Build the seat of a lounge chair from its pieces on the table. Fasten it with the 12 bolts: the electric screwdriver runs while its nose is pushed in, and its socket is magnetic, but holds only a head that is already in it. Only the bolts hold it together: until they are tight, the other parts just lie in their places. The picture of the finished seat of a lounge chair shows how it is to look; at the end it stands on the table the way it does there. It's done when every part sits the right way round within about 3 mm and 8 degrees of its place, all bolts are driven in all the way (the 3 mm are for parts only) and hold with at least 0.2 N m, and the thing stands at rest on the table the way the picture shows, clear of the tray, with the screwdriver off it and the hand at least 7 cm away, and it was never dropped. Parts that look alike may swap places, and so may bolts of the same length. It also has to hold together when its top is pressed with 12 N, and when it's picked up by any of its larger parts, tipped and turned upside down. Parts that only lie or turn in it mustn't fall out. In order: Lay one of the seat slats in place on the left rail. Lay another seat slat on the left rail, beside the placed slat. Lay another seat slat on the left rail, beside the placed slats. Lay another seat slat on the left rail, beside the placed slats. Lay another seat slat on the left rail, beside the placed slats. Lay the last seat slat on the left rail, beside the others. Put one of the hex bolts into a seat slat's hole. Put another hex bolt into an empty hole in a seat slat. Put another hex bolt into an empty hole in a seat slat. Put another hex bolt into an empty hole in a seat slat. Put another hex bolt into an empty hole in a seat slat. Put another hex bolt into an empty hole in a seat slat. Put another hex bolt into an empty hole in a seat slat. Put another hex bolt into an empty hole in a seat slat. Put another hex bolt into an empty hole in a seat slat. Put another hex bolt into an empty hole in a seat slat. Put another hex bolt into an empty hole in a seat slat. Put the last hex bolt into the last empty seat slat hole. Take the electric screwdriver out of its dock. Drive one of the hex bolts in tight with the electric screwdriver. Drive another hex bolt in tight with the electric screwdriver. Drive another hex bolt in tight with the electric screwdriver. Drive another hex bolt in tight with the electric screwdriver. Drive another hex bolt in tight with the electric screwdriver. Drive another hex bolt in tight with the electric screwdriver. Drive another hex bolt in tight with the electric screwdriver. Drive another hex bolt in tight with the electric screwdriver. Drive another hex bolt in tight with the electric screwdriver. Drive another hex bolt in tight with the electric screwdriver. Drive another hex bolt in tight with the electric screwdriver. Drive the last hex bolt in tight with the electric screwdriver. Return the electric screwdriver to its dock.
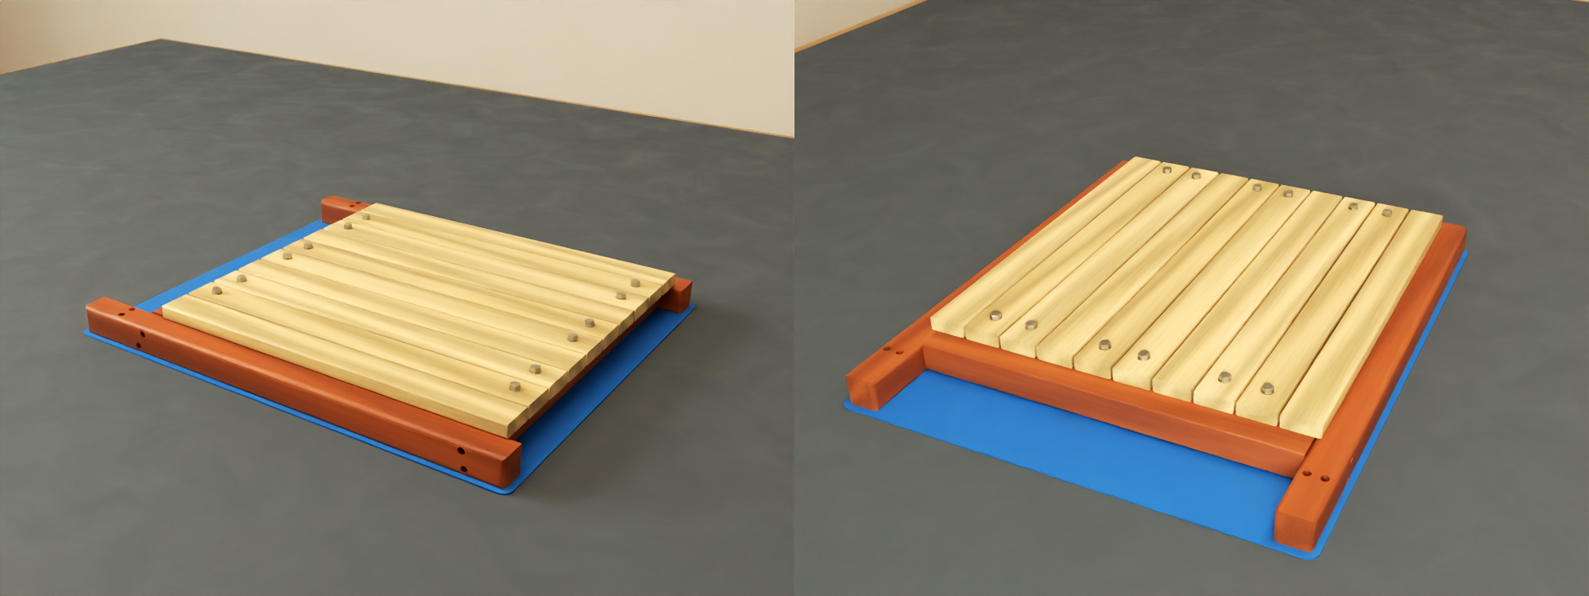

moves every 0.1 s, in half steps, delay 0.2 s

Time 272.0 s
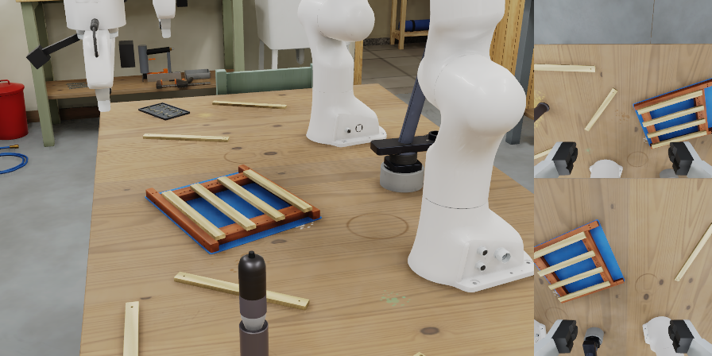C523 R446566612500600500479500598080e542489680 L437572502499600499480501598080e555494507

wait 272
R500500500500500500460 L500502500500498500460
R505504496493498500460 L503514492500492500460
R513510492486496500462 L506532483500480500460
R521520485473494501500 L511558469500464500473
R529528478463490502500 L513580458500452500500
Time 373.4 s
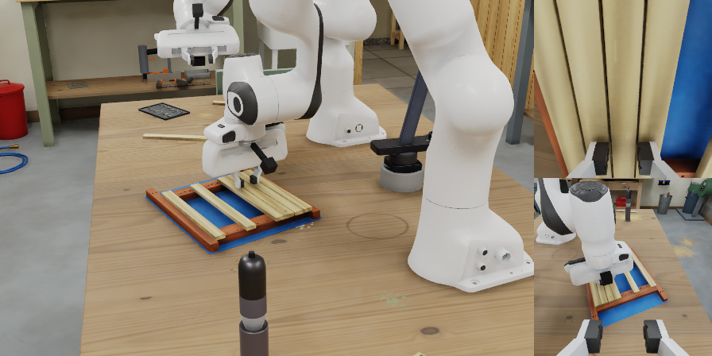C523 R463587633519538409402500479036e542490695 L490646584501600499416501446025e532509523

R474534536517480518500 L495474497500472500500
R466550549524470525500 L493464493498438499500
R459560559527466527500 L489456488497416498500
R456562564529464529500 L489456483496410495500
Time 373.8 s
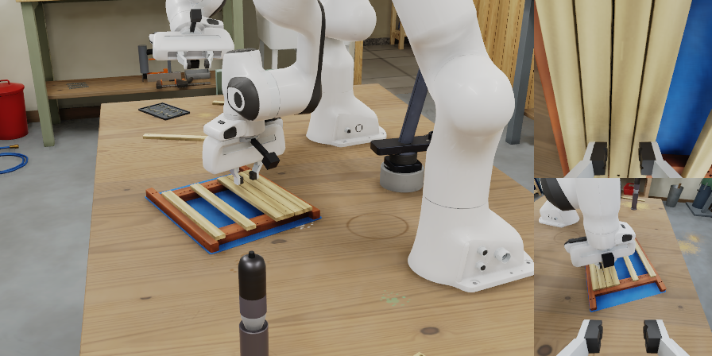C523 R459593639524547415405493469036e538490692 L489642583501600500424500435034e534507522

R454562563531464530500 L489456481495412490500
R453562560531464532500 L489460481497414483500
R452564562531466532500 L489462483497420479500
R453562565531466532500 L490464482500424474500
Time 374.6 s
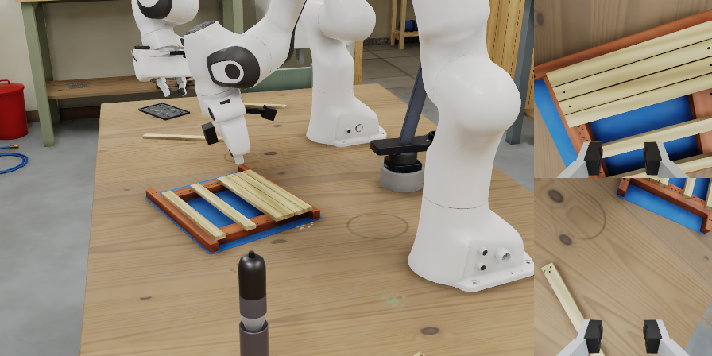C523 R440618665527587458441481422036e517495678 L485626576523597509534501406036e544500518

R453568558531466532500 L492474490521448471500
R456570557531466532500e455534459 L492474490523450472500
R462568547528468530500 L493476493526454474500
R473564535525472528500 L493478493529458478500
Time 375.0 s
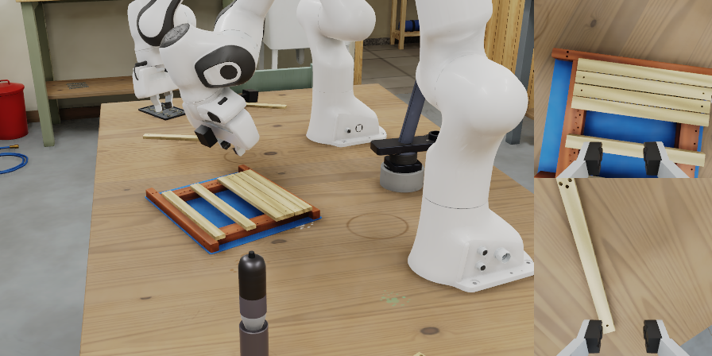C523 R430632677514598484467489406036e508500672 L483621574534588533569501428036e545499514

R486552522519482519500 L492482495530460479500
R496536509 L490482493531462482500
R501518503 L490482493534464484500
L491482492535464487500
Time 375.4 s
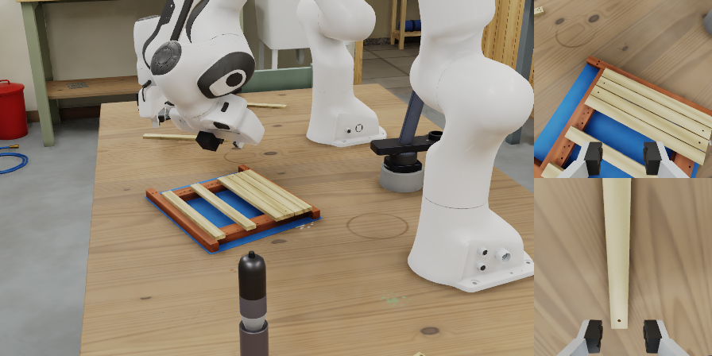C523 R425644684501600500485500401036e499507665 L481616573532573560588500453036e546498510

L493482493536466488500
L493482493537468491500
L491482492536468492500
L491484492537468495500
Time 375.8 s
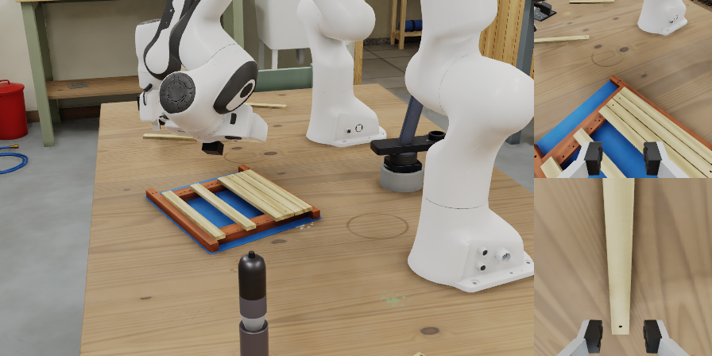C523 R425645684500600500484500401036e497508665 L480612572519553583597501477036e547498506

L493484493538470496500
L493484493537470498500
L490484493538472501500
L492484495537474502500
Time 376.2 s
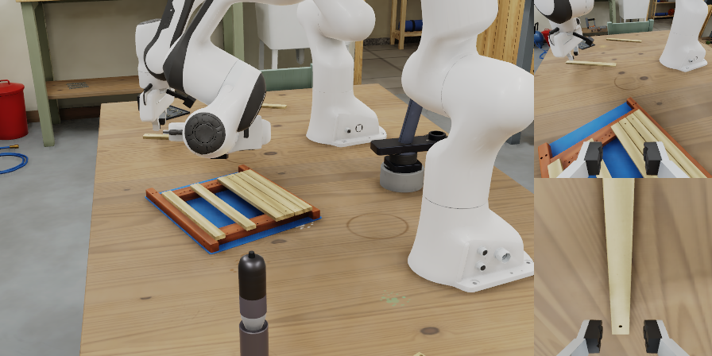C523 R425645684500600500484500401036e497508665 L478609570500529596600500500036e547498503

L494488494534478503500
L496490495527482503500
L498496496515490503500
hold
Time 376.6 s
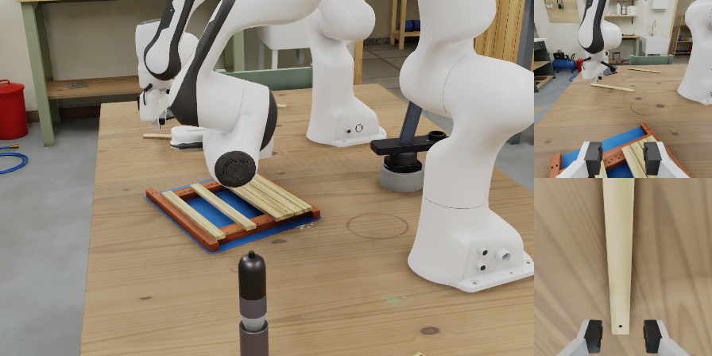C523 R425645684500600500484500401036e498508665 L477606569482505598598500518036e544500498

hold
L500500500501500498500
hold
hold
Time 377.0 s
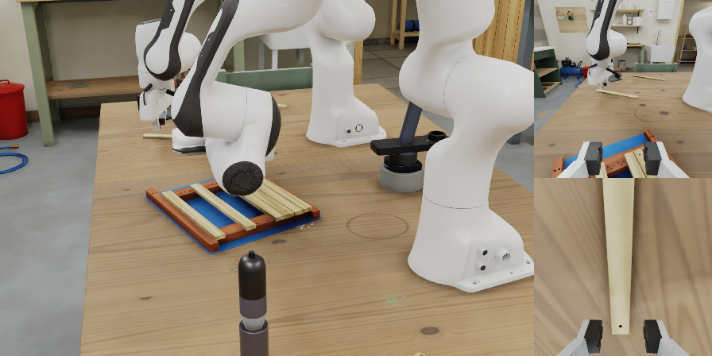C523 R425645684500600500484500401036e497508665 L477606569479501598598500521036e542501496

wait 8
R499510502
R499528504
R501538506500498500500
R501536503
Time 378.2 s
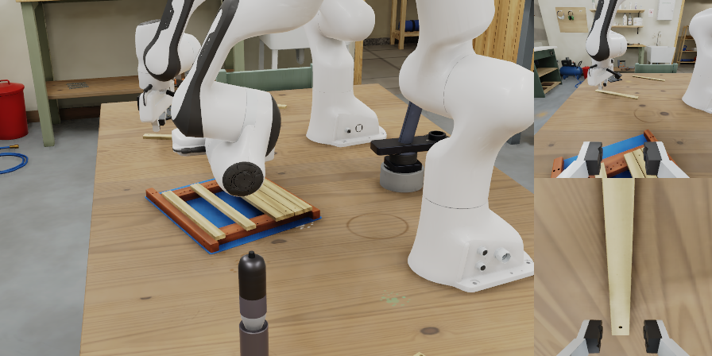C523 R425647684500600500484500401036e497509665 L477606569479500598598500521036e542501496

R497522501
R500512500
hold
hold
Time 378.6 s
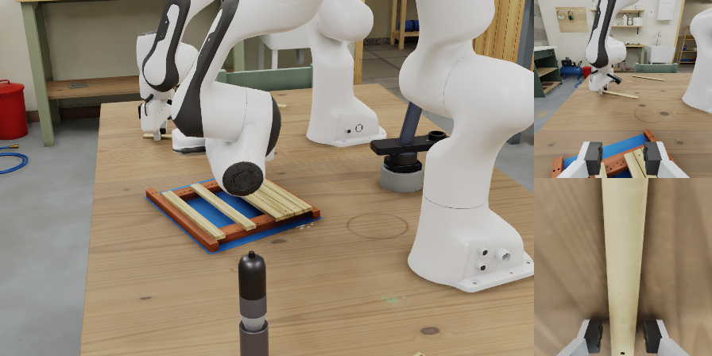C523 R425653684500600500485500401036e492513665 L477606569479500598598500521036e542501496

hold
R500500500500500500464e499496521
hold
hold
hold
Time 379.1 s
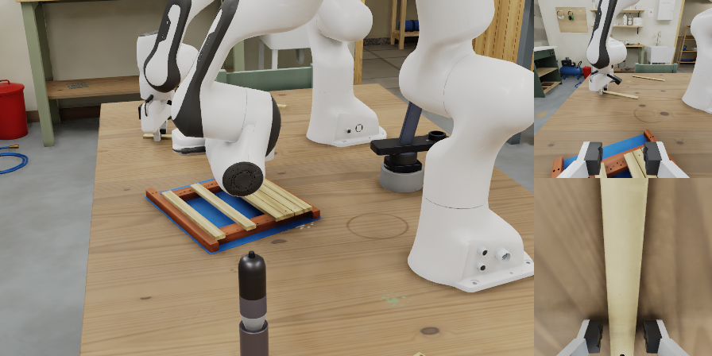C523 R425653685500600500485500401029e492513666 L477606569479500598598500521036e542501496

hold
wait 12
R500496500
R500490500
R501478498499502497500
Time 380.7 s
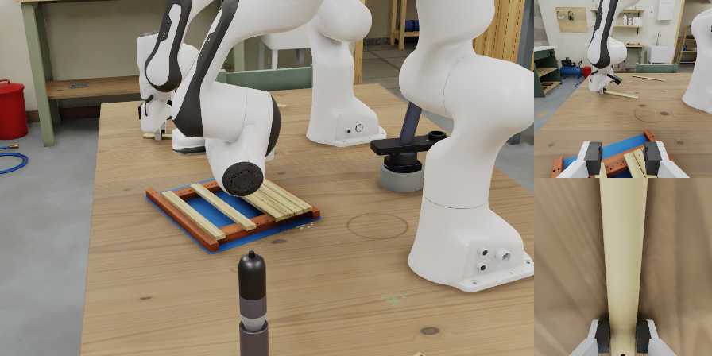C523 R425653685500600500485500401021e492512667 L477606569479500598598500521036e542501496

R504462493497508491500
R510448480496514481500
R525442454492522471500
R538442431491528463500
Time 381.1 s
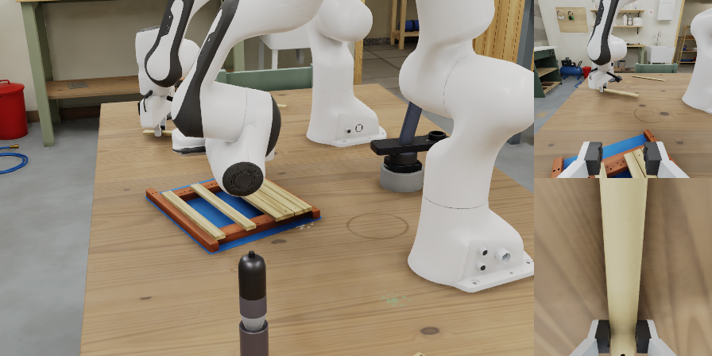C523 R425649684502600499483499402021e495510667 L477606569479500598598500521036e542501496

R546448415488532459500
R548456405484532459500e520488494
R550464401480530461500
R551468400477530461500
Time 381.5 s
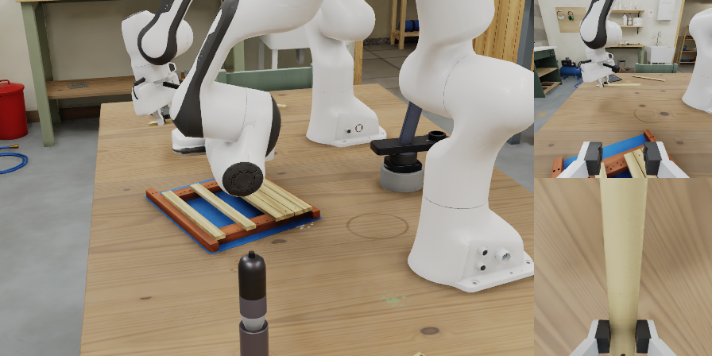C523 R432637672524597491464500407021e503504667 L477606569479500598598500521036e542501496

R551472400475532462500
R549474399474532464500
R549472399472532465500
R548472397469532468500
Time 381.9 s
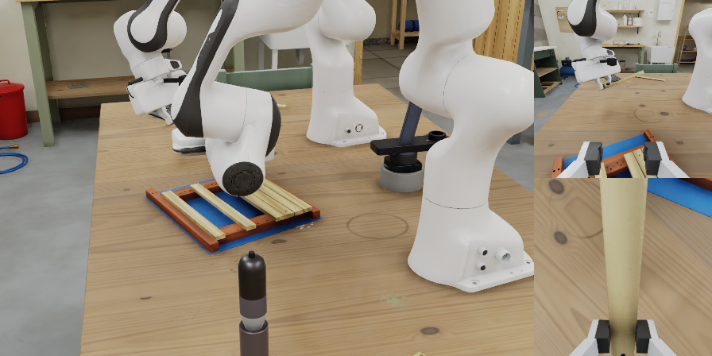C523 R443631651544585470444500417021e505502667 L477606569479500598598500521036e542501496

R547472399468532469500
R546474401468530472500
R546474404467530474500e507498490
R546474404465530477500
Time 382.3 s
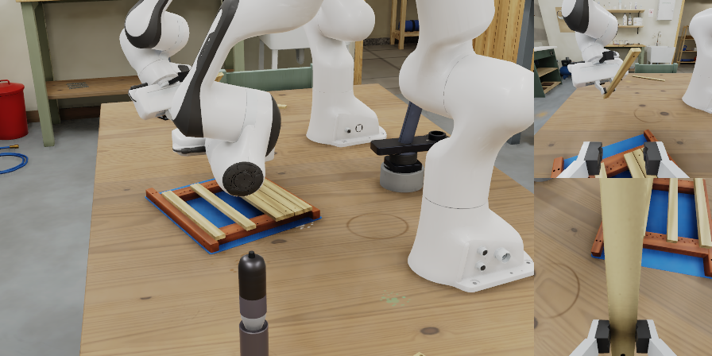C523 R453625630552565444426500432021e506502667 L477606569479500598598500521036e542501496

R542472406464532479500
R541472405465532480500
R541474405464530482500
R542476406464530486500
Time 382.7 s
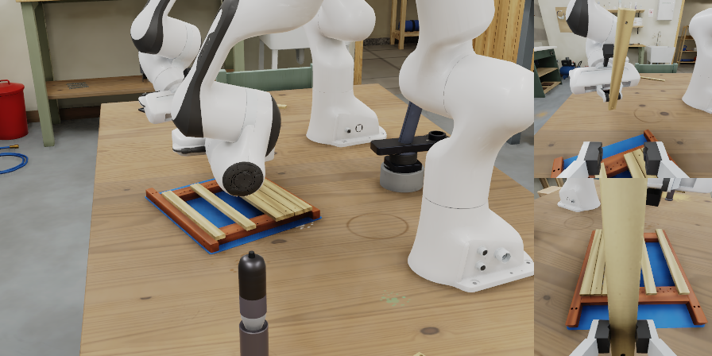C523 R462620610546540421414500450021e507501665 L477606569479500598598500521036e542501496

R538476408463530488500
R532478414466528490500
R522486426474520492500
R512494441484514495500
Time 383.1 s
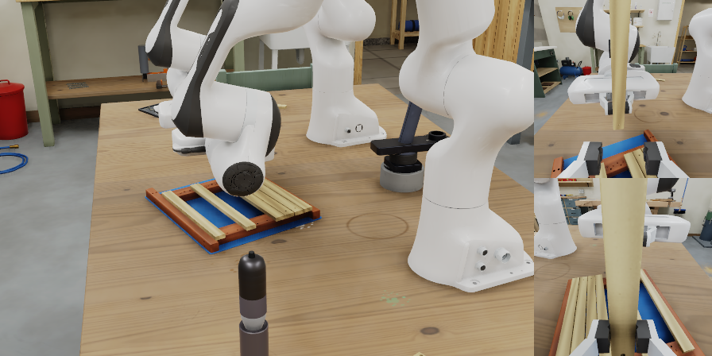C523 R470614591531514406405500469021e508502662 L477606569479500598598500521036e542501496

R507500459492508497500
R506502473
R503502488
hold
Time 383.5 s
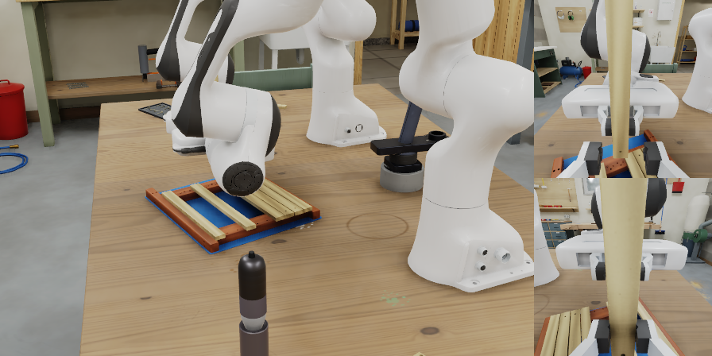C523 R474612578521500402402500479021e507504658 L477606569479500598598500521036e542501496

hold
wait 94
L498498503
L497498508
L495496518
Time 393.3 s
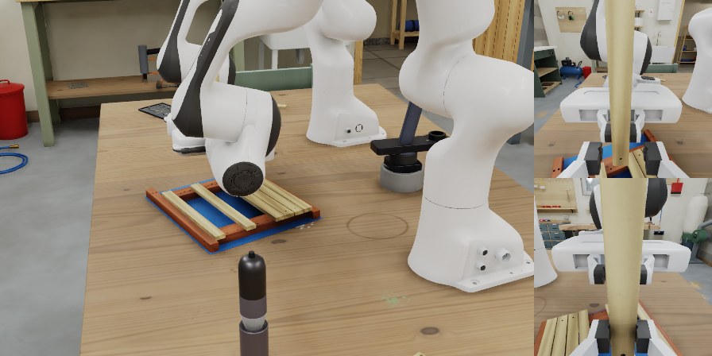C523 R474612577520500402402500480021e507504657 L477606569479500598598500521036e542501496

L491496528
L491498532
L491500528
L497500519
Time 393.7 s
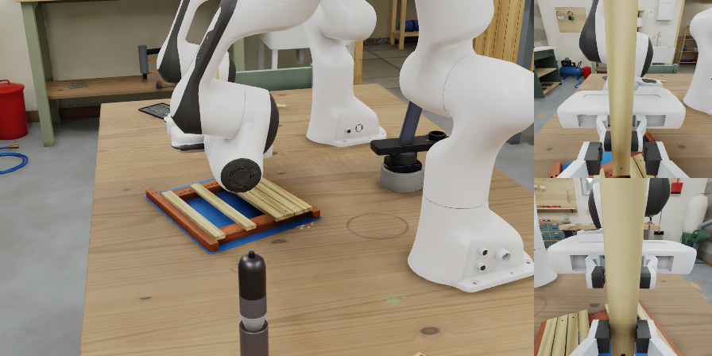C523 R474612577520500402402500480021e507504657 L475605572480500598598500520036e541502497

L498500511
hold
hold
hold
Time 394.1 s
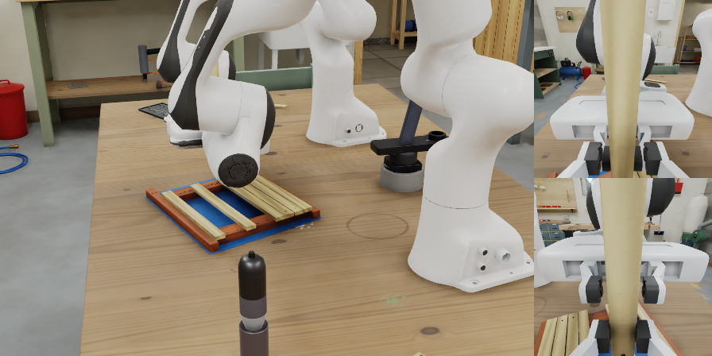C523 R474612577520500402402500480021e507504657 L474605576479500598598500521036e540503498

hold
L500500500
L500500500500500500464e503496517
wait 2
L500500500
hold
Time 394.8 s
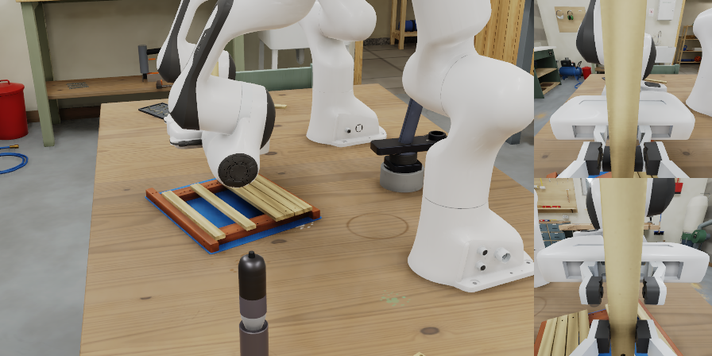C523 R474612577520500402402500480021e507504657 L474605577479500598598500521035e540502500

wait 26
R500500500500500500515
hold
hold
hold
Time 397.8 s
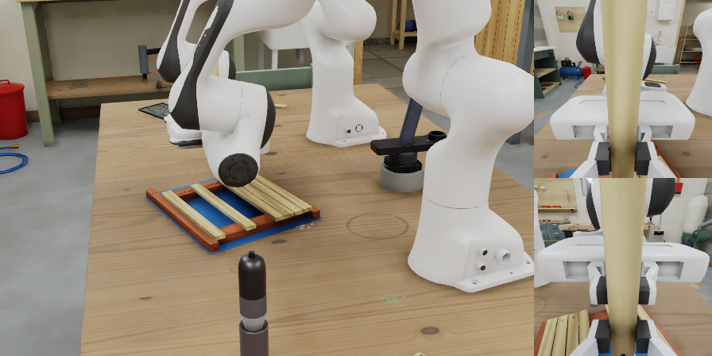C523 R474612577520500402402500480021e507504657 L474605577479500598598500521021e540502500

hold
hold
R499500502
R498500511
R495500523
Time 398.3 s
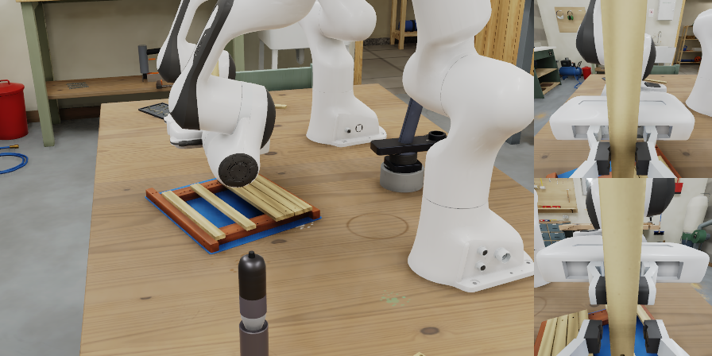C523 R474612577520500402402500480036e507504657 L474605577479500598598500521021e540502500

R493498541502500501500
R488496554506500502500 L500502500497500501500
R482490572519500503500 L502506497491498496500
R477482583532498506500 L507514493483496494500
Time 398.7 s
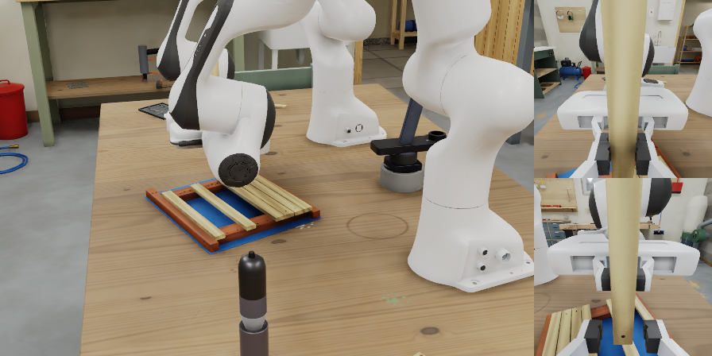C523 R473612583520501402402500480036e507504659 L474605577479500598598500521021e540502500

R475472586538498508500 L515522488470494488500
R475468586539500509500 L520532484460492484500
R478464586539500509500 L520534484456492483500
R479464587542500508500 L521538483454492482500
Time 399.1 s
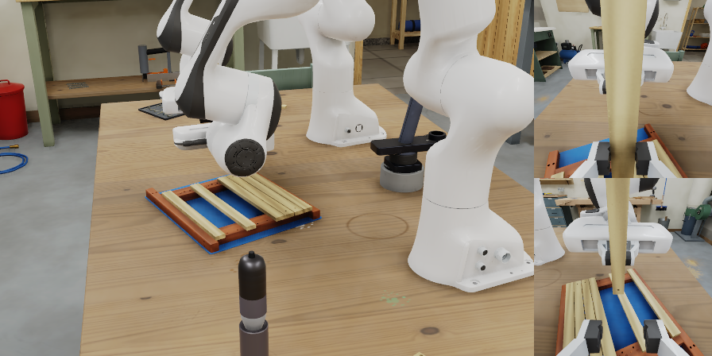C523 R469608600520523405402500479036e516496669 L476609575477517596597497524021e545499503

R478462588542498508500 L521536483454492482500
R475462589541498510500 L522536481453492481500
R476462587539500509500 L519538481453492481500
R478464581538500508500 L518536483453492481500
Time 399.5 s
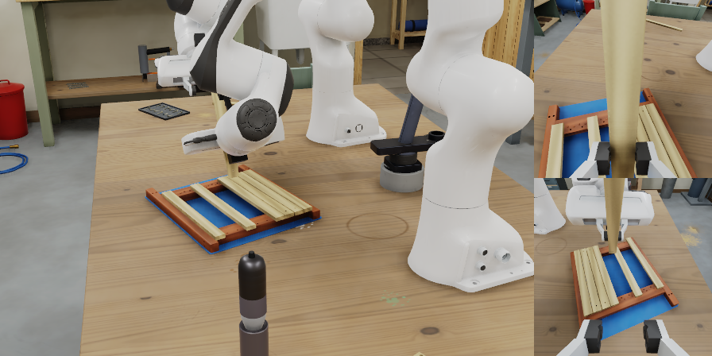C523 R464600618518550415402500479036e533490681 L481616570476548584595493531021e553495510

R481472562530500505500 L519536481454492482500
R488482540521500504500 L520536480453490484500
R494492520 L523538479452492483500
L522534481454492482500
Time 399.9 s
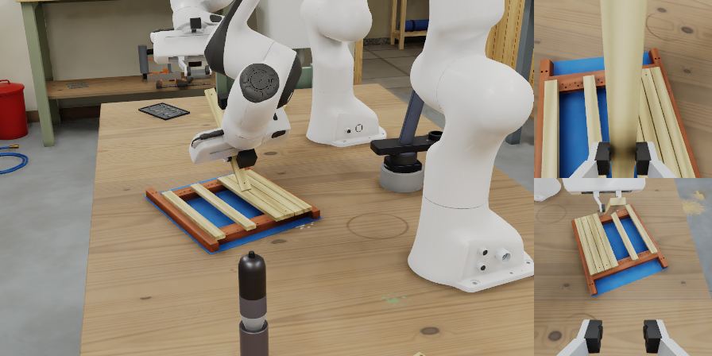C523 R460594633515569429402501480036e546489689 L484623566480575563592492539021e556494515

L518530483459492485500
L514524485466494490500
L513524487469494489500e504502524
L512524489469494489500
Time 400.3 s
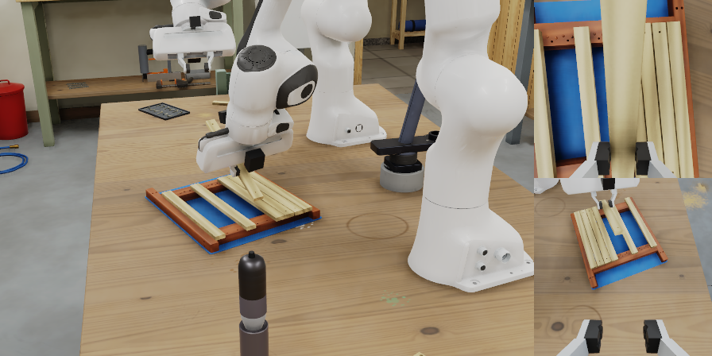C523 R460593635514571431402500480036e548489689 L488630562487592536588494547021e553495518

L513522492471496490500
L514526490471496490500e500506526
L512532489468494486500
L510534488468494486500
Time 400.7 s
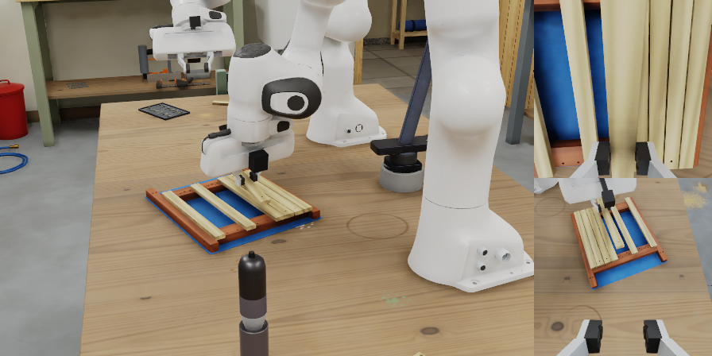C523 R460593635514571431402500480036e548489689 L491635560494599515586498551021e554496522

L507530490479496491500
L502520497
L500510500
hold
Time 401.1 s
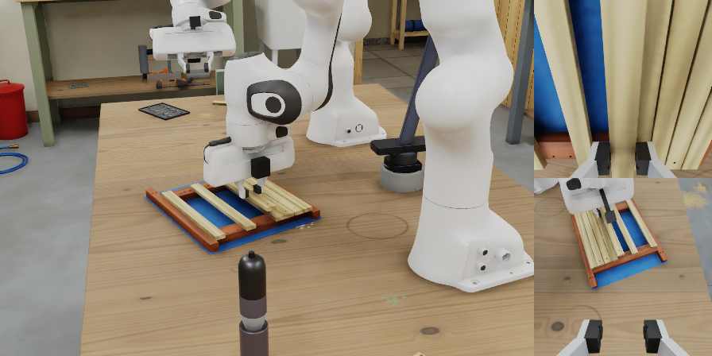C523 R460593634514571431402500480036e548489689 L493641558501600498584500555021e551498528

L500500500
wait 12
L498502499
L497506498
L497512498
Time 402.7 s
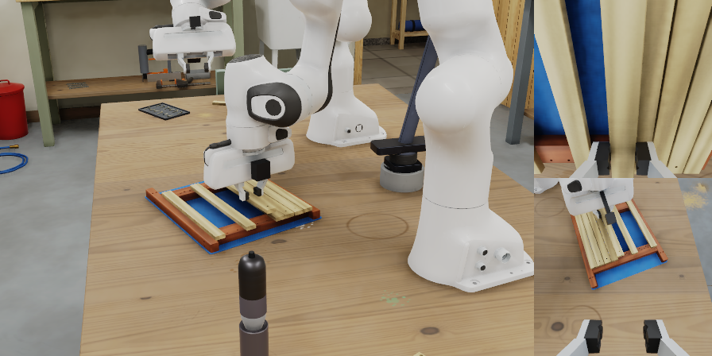C523 R460593635514571431402500480036e548489689 L493642559501600498584500554021e550499529

L498516499
L500516500
L500512500
L500508500
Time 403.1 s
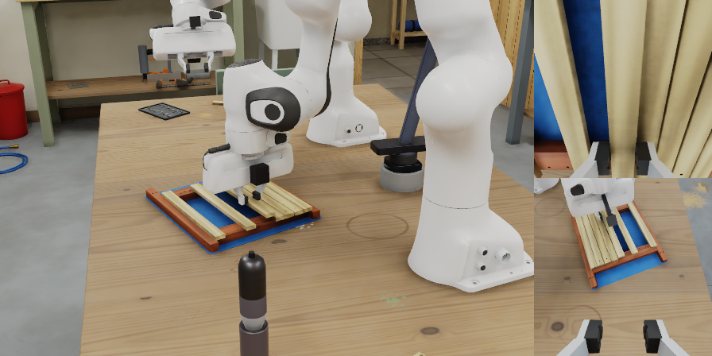C523 R460593635514571431402500480036e548489689 L492645558501600498584500555021e548500530

L500506500
hold
hold
hold
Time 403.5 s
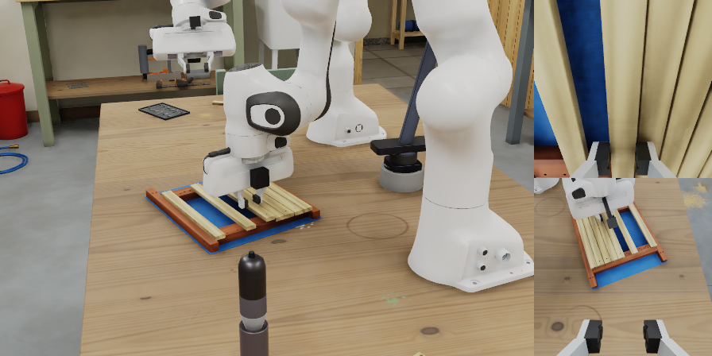C523 R460593635514571431402500480036e548489689 L492646558501600498584500554021e546502531

hold
Le495500492
hold
hold
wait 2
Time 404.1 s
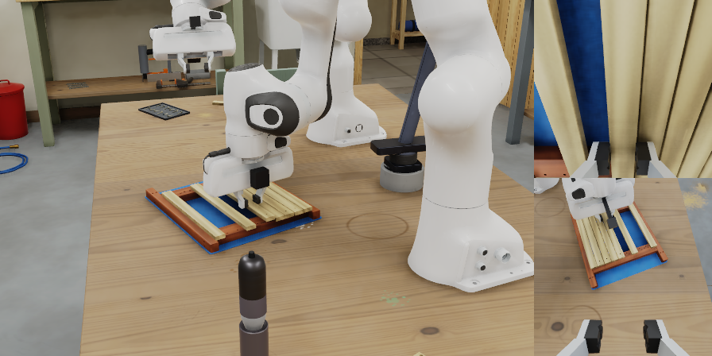C523 R460593635514571431402500480036e548489689 L492646558501600498584500554021e546502530

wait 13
L500500500500500500514
L500500500500500500504
hold
hold
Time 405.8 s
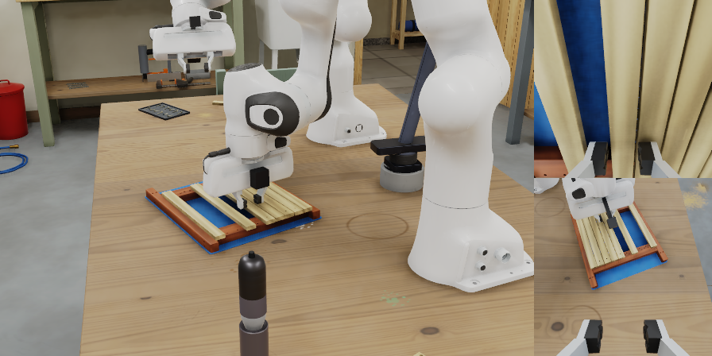C523 R460593635514571431402500480036e548489689 L492646558501600498584500555033e546502530

hold
hold
hold
hold
hold
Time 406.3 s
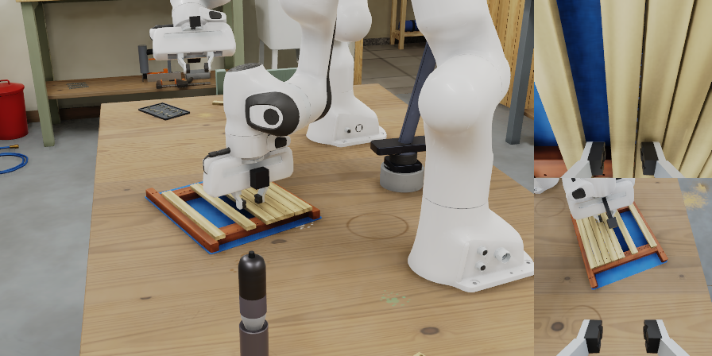C523 R460593635514571431402500480036e548489689 L492646558501600498584500554025e546502530

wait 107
L500498500500500500511
R504500491498506492500 L500492500
R510498480495516482500 L501484498
R517496466491528466500 L503476481
R522494452488538452500 L508468455
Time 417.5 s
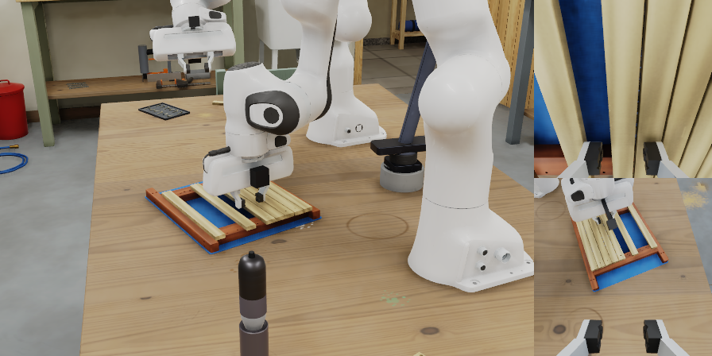C523 R460593633515570430402504483036e548489689 L492645558501600498584500554036e546501530

R527494444486542441500 L513470425
R528492442484542437500 L523480403500498500500
R525492443483540434500 L527488389
R525494443484536432500 L528492387500498500500
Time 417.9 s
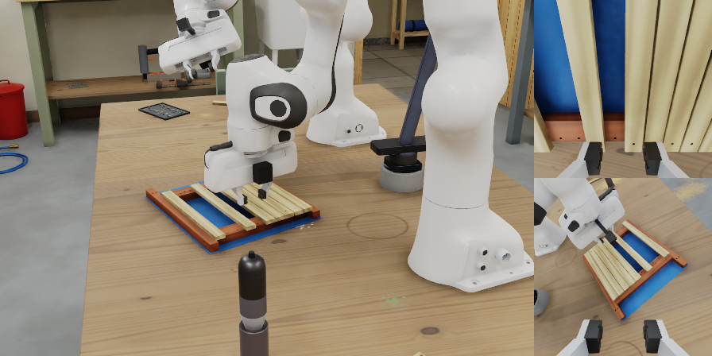C523 R465592623518558420408539508036e547489688 L494639547501600498584500554036e552497524

R527494444485534431500 L526494390500498500500
R528494442487530429500 L525498392
R528494442486526426500 L528498392500498500500
R528494442486522426500 L529500390
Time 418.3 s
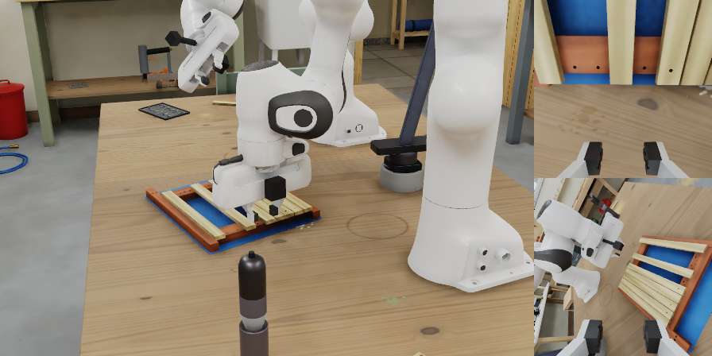C523 R471591611519540410443579522036e544489686 L500638524500600498583501555036e559493514

R527494444487520425500 L528500392500496500500
R529494445487516425500 L525502392
R529494445487512425500 L522502393
R528494446486508426500 L522502393497498501500
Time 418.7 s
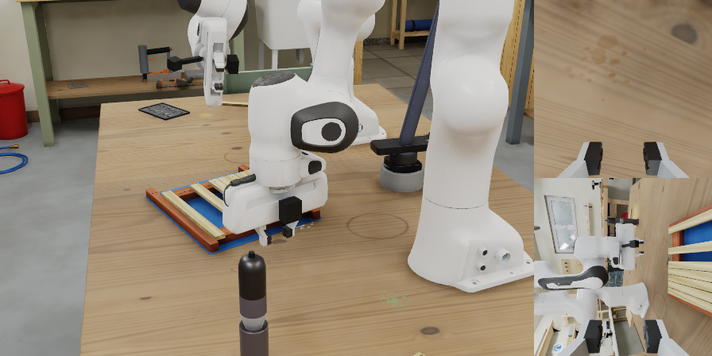C523 R476590599521520404496598520036e539489682 L506637501500600499582500557036e563491507

R522494455489504440500 L531500394497496501500
R515496467491502458500 L540500395
R506496483495500478500 L547498399
R502500494498500492500 L553498401500498500500
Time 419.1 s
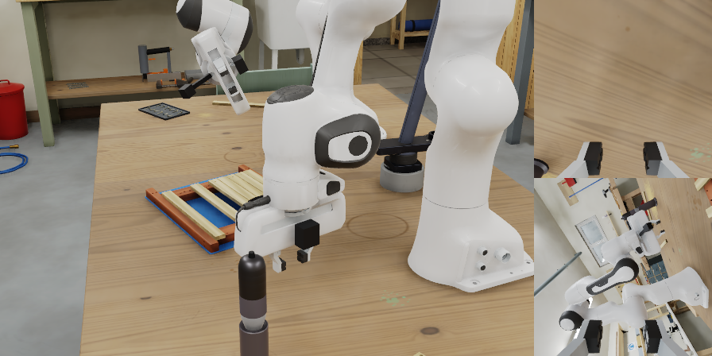C523 R482588589522502402543589512036e532490677 L512637480500600499582501558036e566491501

R500498500 L560498405500496500500
L563496410
L570498414
L576500416498498499500
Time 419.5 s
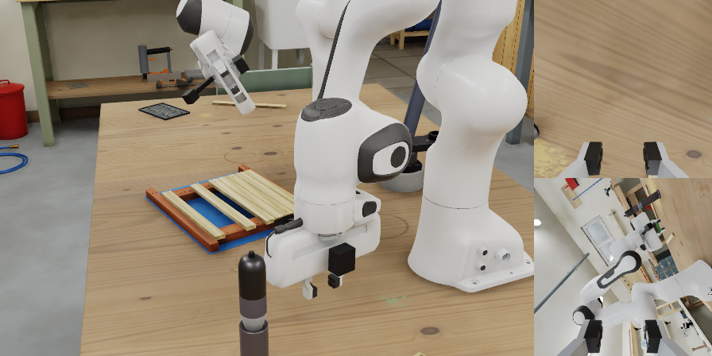C523 R482588587521500402549586511036e531491675 L524637460500600500581501559036e570491496

L581502419498496499500
L582500422
L585502424
L585502424500496500500
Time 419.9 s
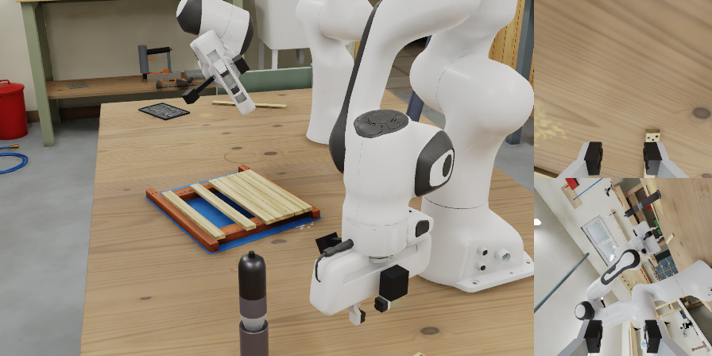C523 R482588588521500402549587510036e531491675 L540636443499600499580501559036e575491492

L585502424
L586500423
L586500423499498497500
L585502421
